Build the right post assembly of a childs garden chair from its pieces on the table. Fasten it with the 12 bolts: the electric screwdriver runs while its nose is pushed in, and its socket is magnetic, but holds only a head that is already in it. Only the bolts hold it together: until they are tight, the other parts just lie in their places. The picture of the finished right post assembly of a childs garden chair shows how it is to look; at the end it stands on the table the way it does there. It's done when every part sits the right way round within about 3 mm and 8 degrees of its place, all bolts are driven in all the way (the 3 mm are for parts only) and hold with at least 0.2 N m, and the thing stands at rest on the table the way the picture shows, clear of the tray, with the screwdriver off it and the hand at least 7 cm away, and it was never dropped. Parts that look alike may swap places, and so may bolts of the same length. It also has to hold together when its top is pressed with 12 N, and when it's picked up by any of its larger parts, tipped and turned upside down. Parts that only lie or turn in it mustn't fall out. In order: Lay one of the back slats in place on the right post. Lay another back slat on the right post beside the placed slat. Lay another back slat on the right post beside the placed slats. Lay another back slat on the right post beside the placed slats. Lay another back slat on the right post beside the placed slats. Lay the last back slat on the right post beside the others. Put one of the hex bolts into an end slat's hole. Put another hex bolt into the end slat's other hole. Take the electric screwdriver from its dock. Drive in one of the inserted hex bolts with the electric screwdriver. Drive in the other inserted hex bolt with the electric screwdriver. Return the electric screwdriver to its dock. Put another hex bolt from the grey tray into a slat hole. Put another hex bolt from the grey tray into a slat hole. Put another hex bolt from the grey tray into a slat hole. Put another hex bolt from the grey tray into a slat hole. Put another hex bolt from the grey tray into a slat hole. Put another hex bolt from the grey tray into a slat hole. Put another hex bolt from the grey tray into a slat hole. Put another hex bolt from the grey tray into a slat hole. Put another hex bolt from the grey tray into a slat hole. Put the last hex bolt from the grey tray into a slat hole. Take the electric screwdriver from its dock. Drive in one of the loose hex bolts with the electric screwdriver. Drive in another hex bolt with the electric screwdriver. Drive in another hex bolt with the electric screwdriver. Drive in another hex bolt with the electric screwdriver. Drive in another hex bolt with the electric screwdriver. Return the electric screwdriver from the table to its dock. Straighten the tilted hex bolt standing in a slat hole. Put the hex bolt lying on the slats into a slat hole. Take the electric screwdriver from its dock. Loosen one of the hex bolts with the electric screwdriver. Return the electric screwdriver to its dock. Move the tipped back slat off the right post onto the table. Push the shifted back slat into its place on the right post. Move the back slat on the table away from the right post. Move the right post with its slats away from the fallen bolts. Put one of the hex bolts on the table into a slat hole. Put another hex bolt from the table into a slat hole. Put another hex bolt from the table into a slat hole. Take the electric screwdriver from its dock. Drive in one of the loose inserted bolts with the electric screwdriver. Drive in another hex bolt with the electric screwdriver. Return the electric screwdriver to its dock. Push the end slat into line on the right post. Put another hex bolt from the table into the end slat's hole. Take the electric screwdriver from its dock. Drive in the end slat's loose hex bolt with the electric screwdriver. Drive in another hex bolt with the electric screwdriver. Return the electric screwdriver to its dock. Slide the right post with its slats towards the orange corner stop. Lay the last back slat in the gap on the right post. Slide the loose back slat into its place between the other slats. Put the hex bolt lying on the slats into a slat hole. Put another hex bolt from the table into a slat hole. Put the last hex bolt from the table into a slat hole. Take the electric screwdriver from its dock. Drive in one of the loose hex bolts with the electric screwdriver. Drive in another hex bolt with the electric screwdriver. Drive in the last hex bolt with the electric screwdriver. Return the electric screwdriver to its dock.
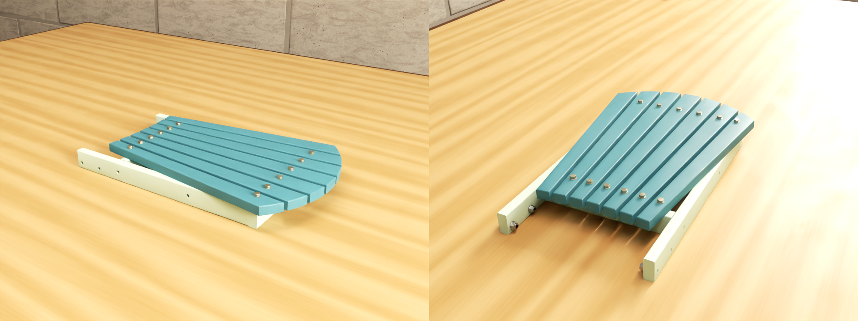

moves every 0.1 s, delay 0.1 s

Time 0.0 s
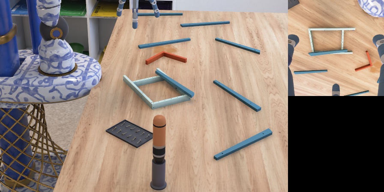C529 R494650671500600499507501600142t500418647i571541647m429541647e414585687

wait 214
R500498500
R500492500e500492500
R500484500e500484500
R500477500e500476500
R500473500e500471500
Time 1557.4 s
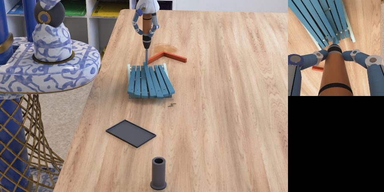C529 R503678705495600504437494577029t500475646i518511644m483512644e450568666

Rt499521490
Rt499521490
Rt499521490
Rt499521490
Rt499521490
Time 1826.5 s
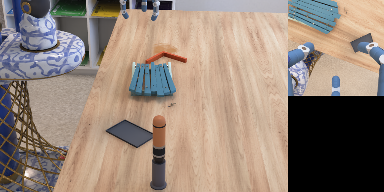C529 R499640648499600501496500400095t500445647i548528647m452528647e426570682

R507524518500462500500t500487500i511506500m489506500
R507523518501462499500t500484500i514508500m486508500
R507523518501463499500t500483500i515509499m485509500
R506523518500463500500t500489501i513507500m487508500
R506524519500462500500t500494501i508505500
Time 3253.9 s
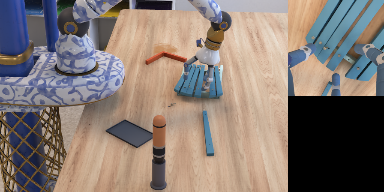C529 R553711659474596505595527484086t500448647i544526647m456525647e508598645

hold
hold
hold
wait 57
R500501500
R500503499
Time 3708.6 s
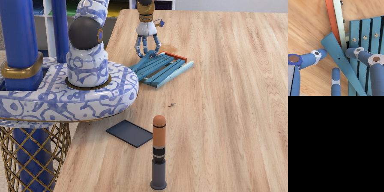C529 R504715737502600497517496402042t500471646i526514647m474515647e474599686

R502499504502501499500
R501500502
R500501500
R500502500
hold
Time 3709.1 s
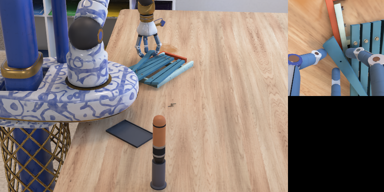C529 R504716738503600498516498401042t500471646i525514647m474515647e474599686

R500501500
R500501500
hold
hold
hold
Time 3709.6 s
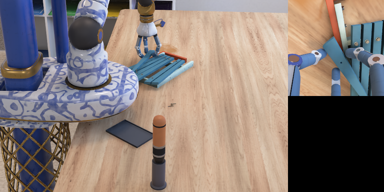C529 R504716738503600498516498401042t500471646i525514647m474515647e474599686

hold
Ri500501500
hold
Rt500503500i496498500m504498500
Rt500509500i492495500m509495500
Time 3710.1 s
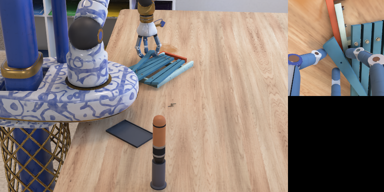C529 R504716738503600498516498401042t500471646i525514647m474515647e474599686

Rt500502500i498499500m503499499
Rt500504499i495497498m506497498
hold
Rt500504499i494496498m505497498
hold
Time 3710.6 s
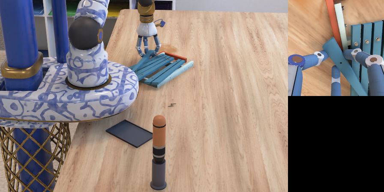C529 R504716738503600498516498401030t500477646i521512646m481511646e474599686

hold
hold
hold
hold
hold
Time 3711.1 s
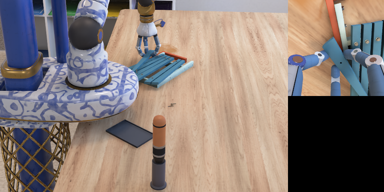C529 R504716738503600498516498401029t500477646i521512647m482509645e474599686

hold
hold
hold
hold
hold
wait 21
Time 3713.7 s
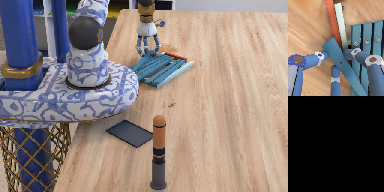C529 R504716738503600498516498401028t500478646i521512647m482509645e474599686

hold
hold
hold
hold
hold
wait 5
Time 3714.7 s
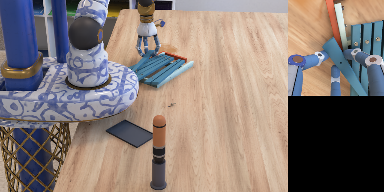C529 R504716738503600498516498401028t500478646i521512647m482509645e474599686

hold
hold
hold
hold
hold
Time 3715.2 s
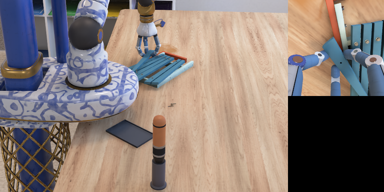C529 R504716738503600498516498401028t500478646i521512647m482509645e474599686

hold
hold
hold
hold
hold
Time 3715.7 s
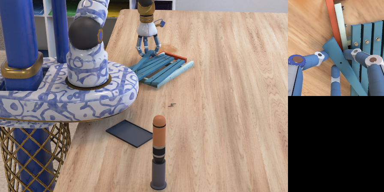C529 R504716738503600498516498401028t500478646i521512647m482509645e474599686

hold
hold
hold
hold
hold
hold
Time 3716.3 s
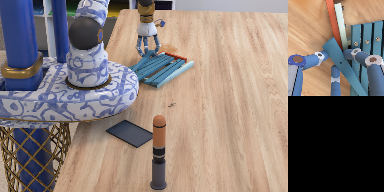C529 R504716738503600498516498401028t500478646i521512647m482509645e474599686

hold
hold
Rt500504499i493496498m504499499
Rt500507497i489494495m508497497
Rt500508497i487492494m510495496
Ri488493494m508497496
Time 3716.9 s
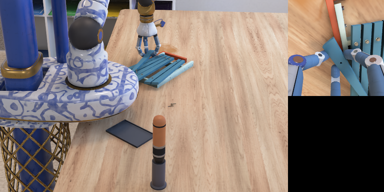C529 R504716738503600498516498401027t500479646i521512647m483508645e474599686

Rt500505498i489493495m506499498
Rt500504499i491494496m504501499
Rt500503499i492494497m502501500
Rt500502499i492495497m502502500
Rt500501499i494496497m501502500
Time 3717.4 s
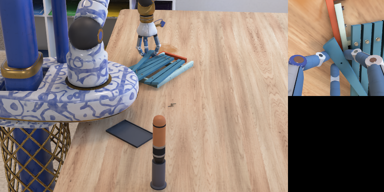C529 R504716738503600498517498401025t500480646i521513647m485506644e474599686

Ri495496498m500503501
Rt500501500
Rt500503499i492495497m502501499
Rm504500499
Rm503501499
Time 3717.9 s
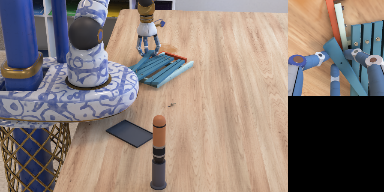C529 R504716738503600498517498401026t500479646i521513647m484507645e474599686

R500500500500500498500t500502499i493495497m502501499
R499500500499500496500
R498499500499500495500
R498499500498500494500t500503499i492495497m503501499
R498500500498500494500t500504499i490494496m504500499
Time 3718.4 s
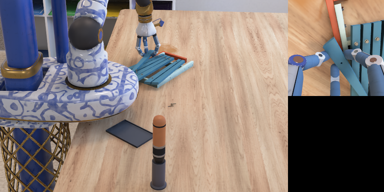C529 R504716738507600498516497401025t500479645i521513647m484507644e471599687

R498500500497499494500m505500499
R498500500497499493500
R498499501498499493500t500503499i491494496m503501499
R496499499498499493500t500502499i493495497m501502499
R495499497498499494500t500501500i494496498m500502500
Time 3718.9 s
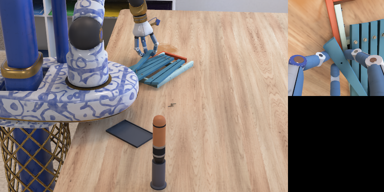C529 R503716738519598494517491402025t500480646i521513647m485506644e463600689

R494500497498499494500t500500499i495496498
R495500497498498494500i494496498
R495499496498498494500t500501499
R495499496498498495500t500504499i491495496m504500499e479502503
R495500496498499495500t500507498i487492494m508498497
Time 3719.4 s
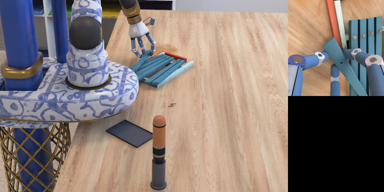C529 R501716737529595492519487403026t500479645i521513647m484507644e455600690

R494500497498498494500i486492494
R495500497499498494500i488492495m506499498
R497499497t500504499i490493496m504500499e485503501
Rt500502499i491494496m502501499
Rt500501499i493495497m501502500
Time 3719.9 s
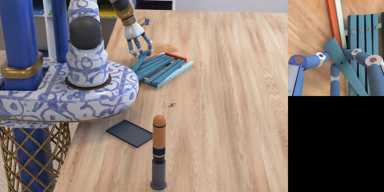C529 R499716735538592492520483403024t500480645i521513647m486506644e445601691

R500500500t500500499i494496498m499503501
Rt500501500m500502501
Rt500502500i492495497m502501500
Rt500504498i490494495m505500498
Rt500504498i491494496m504500498
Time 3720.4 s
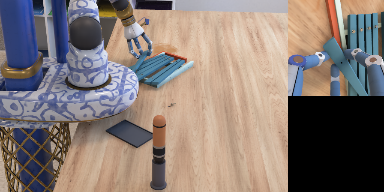C529 R499716735538592492520483403026t500479646i521513647m484507645e445602691

Rt500502499i492495497m502501499
hold
Rt500504499i490494496m504500499
hold
hold
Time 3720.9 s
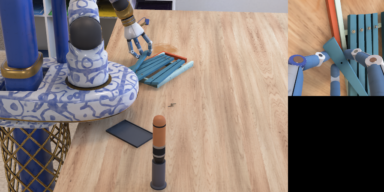C529 R499716735538592492520483403025t500480645i521513647m485506644e445602691

Rt500503499i491494496m503500499
Rt500502499i492495497m502501500
Rt500501499i493496497m501502500
Ri494496497m500502500
Rt500501500i494496498
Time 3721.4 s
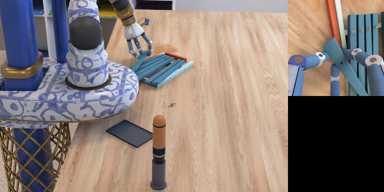C529 R499716735538592492520483403025t500479645i521513647m485507645e445602691

Rt500502499i492495497m502501499
Rt500504499i490494496m505499499
Rt500505498i489493495m505499498
hold
Rt500503499i491494496m503500499
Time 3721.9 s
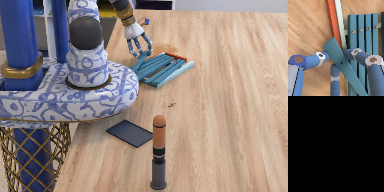C529 R499716735538592492520483403025t500480645i521513647m485506644e445602691

Rm503501499
Rt500502499m502501499
Ri492495497m502501500
hold
Rt500503499i491495496m503501499
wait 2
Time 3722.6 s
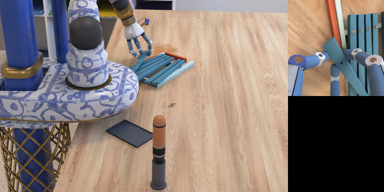C529 R499716735538592492520483403025t500480645i521513647m485506644e445602691

hold
Rm503500499
Ri491494496
hold
hold
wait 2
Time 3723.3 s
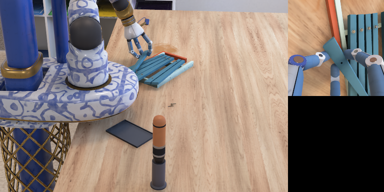C529 R499716735538592492520483404025t500480645i521512647m485506644e445602691

hold
hold
hold
hold
hold
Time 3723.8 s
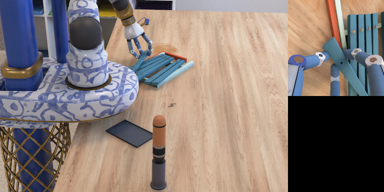C529 R499716735538592492520483403025t500480645i521512647m485506644e445602691

hold
hold
hold
hold
hold
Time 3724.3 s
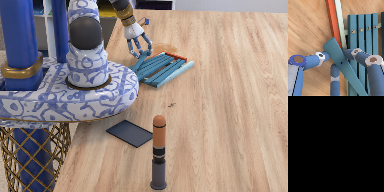C529 R499716735538592492520483403025t500480645i521512647m485506644e445602691

hold
hold
hold
hold
hold
hold
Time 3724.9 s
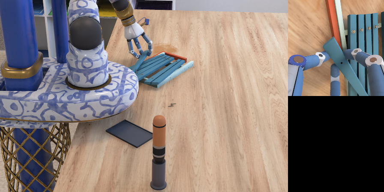C529 R499716735538592492520483403025t500480645i521512647m485506644e445602691

hold
hold
hold
hold
hold
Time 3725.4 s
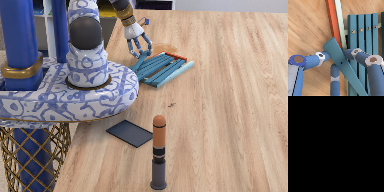C529 R499716735538592492520483403025t500480645i521512647m485506644e445602691

hold
hold
hold
hold
hold
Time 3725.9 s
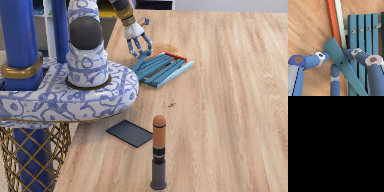C529 R499716735538592492520483403025t500480645i521512647m485506644e445602691

hold
hold
hold
R499499500
R499499500500499500500
R498500500e494502501
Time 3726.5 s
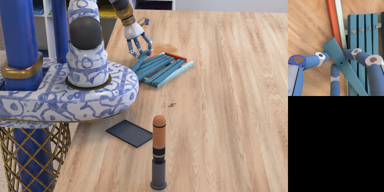C529 R499716735538592492521483404025t500480645i521512647m485506644e444601691

R498500500500499500500
R498500500500499499500
R499499500
R498500500500499500500
hold
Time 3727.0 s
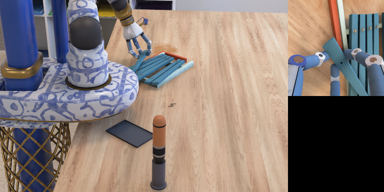C529 R498716735539592493522483404025t500480645i521512647m485506644e442602691

R498499500500499500500
R498499500500499500500
R498499500500498500500
R498500501
R498500501500499500500
